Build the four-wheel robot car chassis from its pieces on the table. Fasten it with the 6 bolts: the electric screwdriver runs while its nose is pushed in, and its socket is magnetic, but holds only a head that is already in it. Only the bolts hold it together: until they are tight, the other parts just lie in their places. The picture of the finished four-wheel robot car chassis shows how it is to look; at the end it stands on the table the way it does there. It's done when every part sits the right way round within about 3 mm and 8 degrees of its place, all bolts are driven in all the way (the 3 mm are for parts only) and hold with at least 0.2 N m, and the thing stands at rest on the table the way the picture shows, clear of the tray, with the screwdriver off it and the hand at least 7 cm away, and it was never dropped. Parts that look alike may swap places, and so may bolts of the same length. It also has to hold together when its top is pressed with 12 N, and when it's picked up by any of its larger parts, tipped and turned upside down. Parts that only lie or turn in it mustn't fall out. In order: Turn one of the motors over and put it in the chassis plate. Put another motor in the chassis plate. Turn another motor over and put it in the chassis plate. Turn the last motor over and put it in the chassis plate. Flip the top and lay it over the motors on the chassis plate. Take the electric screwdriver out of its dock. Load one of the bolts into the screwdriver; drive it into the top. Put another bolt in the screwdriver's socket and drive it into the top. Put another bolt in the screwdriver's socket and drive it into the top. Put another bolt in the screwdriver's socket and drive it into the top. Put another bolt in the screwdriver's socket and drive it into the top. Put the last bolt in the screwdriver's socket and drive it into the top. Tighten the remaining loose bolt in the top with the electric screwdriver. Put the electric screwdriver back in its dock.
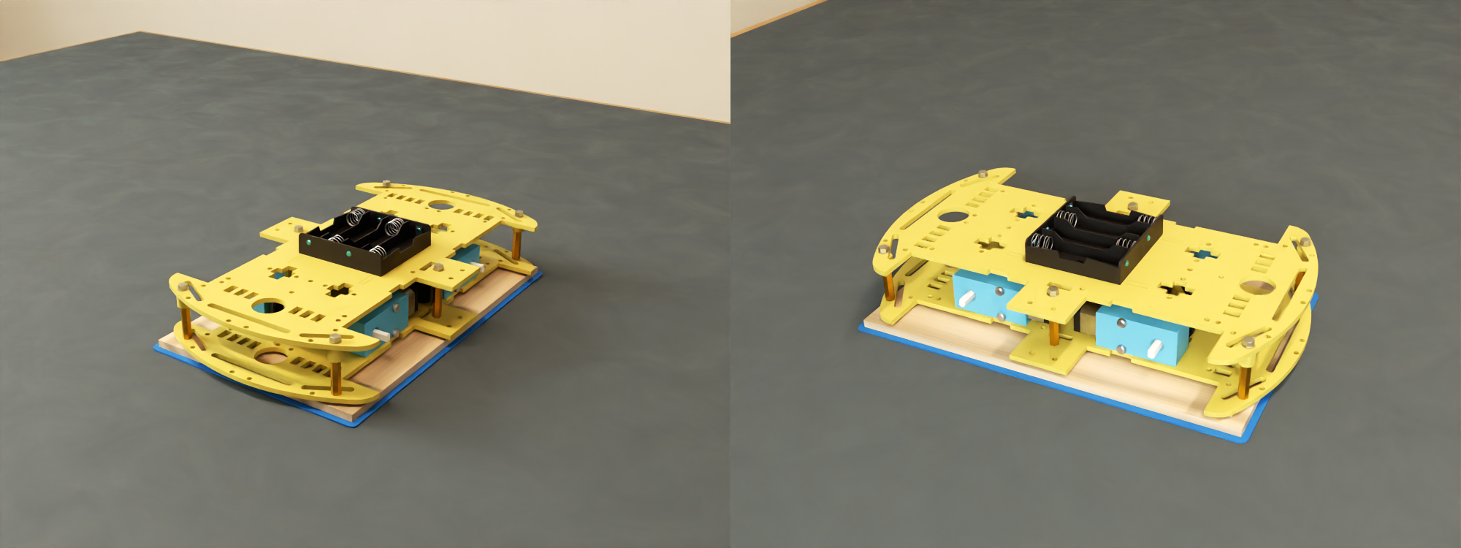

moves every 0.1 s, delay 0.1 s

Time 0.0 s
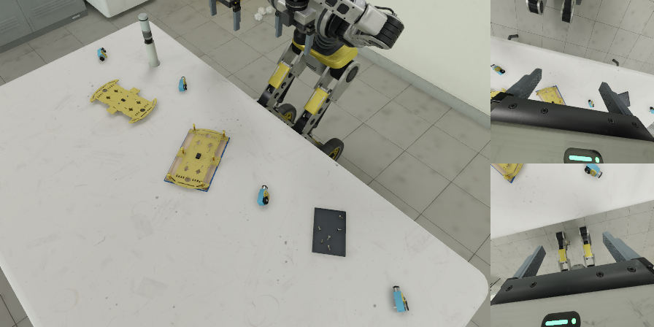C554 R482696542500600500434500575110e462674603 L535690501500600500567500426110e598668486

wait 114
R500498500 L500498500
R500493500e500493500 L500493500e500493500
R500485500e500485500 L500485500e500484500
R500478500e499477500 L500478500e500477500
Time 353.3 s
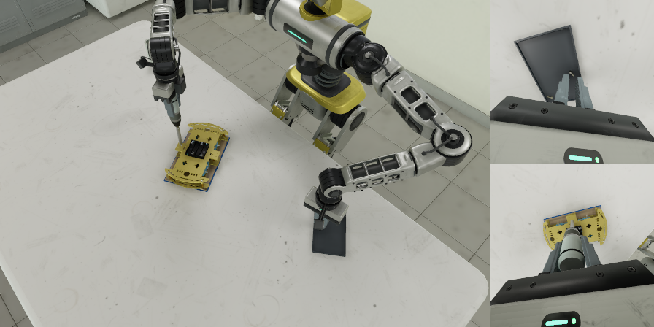C554 R445712454499600500529500596035e442668525 L553762383501600500424501565015e620684393

L502504498500543500500
L503504498500541500500
L502505498500532500500
L502506498500516500500
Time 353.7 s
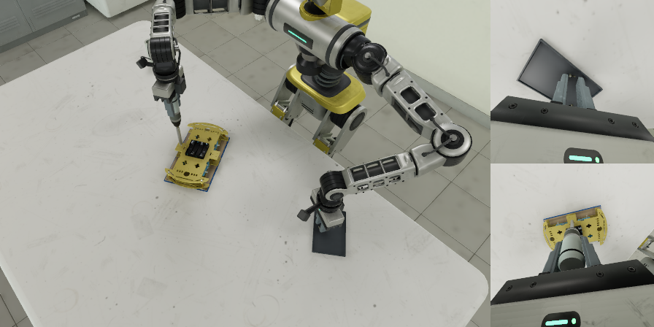C554 R445712454499600500529500596035e442668525 L554763382500600500476500597017e620684393

L500506500500504500497
L500505500
L500503500500500500497
hold
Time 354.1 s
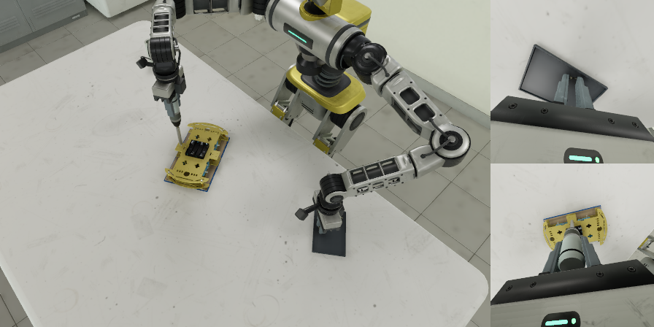C554 R445712454499600500529500596035e442668525 L554766381501600500484500599013e620685393

hold
hold
hold
hold
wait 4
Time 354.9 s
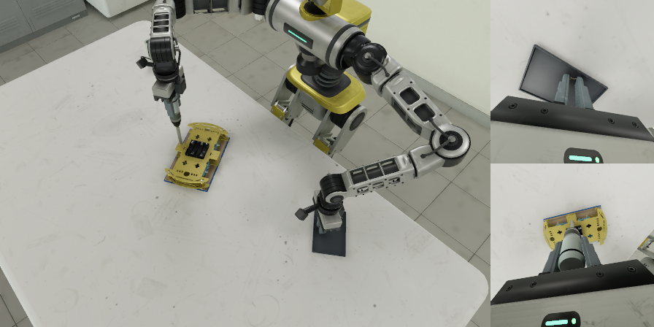C554 R445712454499600500529500596035e442668525 L554766381500600500484500599013e620685393

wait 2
L500500500
L500497500
L503496499
L508497495
L510499493
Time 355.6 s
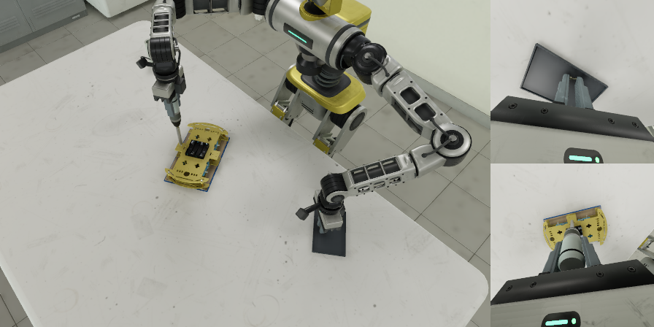C554 R445712454499600500529500596035e442668525 L555765381501600500484500599013e620684394

L507502496
L503504499500500500506
hold
hold
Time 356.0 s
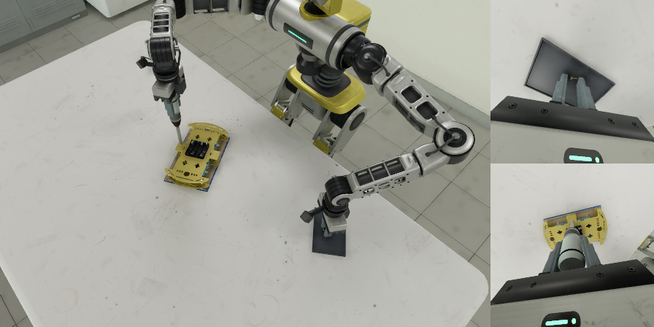C554 R445712454499600500529500596035e442668525 L557766379501600500484500599019e622683394

hold
hold
hold
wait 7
L500497500
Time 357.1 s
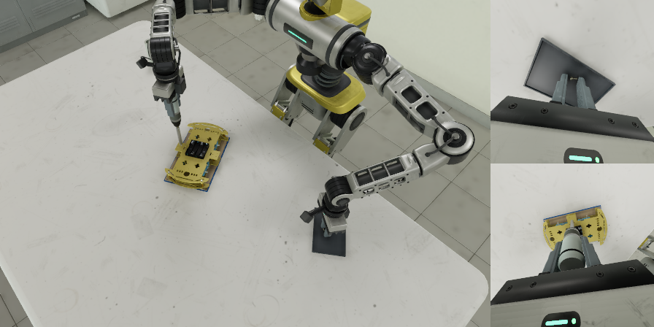C554 R445712454499600500529500596035e442668525 L557766379501600500484500599019e622683394

L500494500500499500503
L500491501500491500500
L499491501500481500497
L498493501500471500500
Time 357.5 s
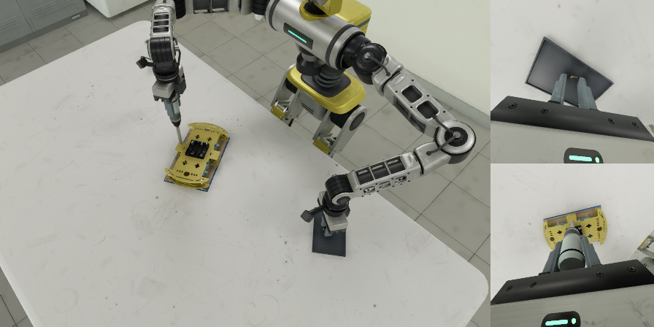C554 R445712454499600500529500596035e442668525 L557763380501600500475500597022e623682395

L498496502500464500497
L499498503500461500500
L499498502500459500497
L499498502500459500500
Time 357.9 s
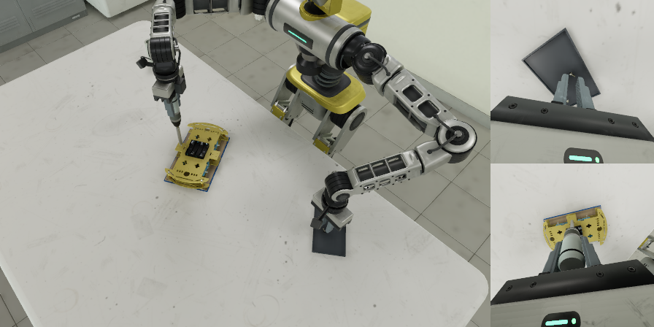C554 R445712454499600500529500596035e442668525 L556761380500600500435500576016e623682395

L498498502500459500497
L498498503500459500500
L498498503500459500500
L498498503500465500500
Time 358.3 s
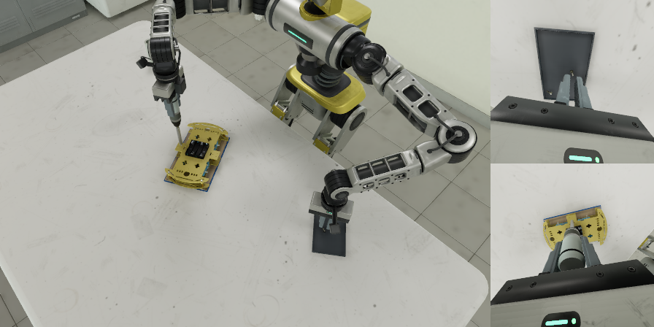C554 R445712454499600500529500596035e442668525 L556760381500600500403500524010e623682395

L498499502500474500500
L499500501500485500500
L500500500500494500500
hold
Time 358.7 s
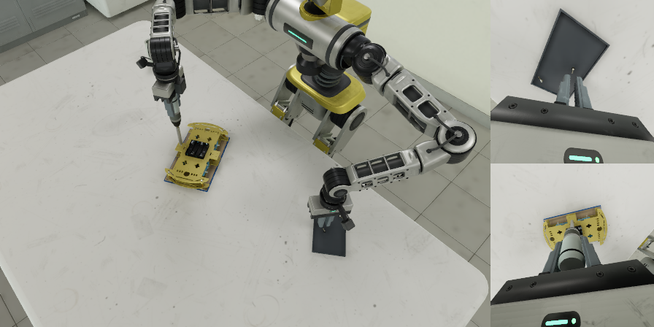C554 R445712454499600500529500596035e442668525 L555760382500600500401500485010e622683395

hold
hold
hold
hold
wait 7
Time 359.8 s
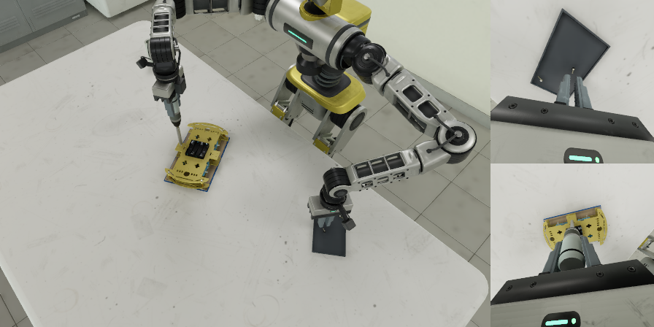C554 R445712454499600500529500596035e442668525 L555760382500600500401500484010e623683395

hold
L500501500
R501501499 L501508499500498500500
R502503499 L501514498500497500500
R502503499 L501513499500497500500
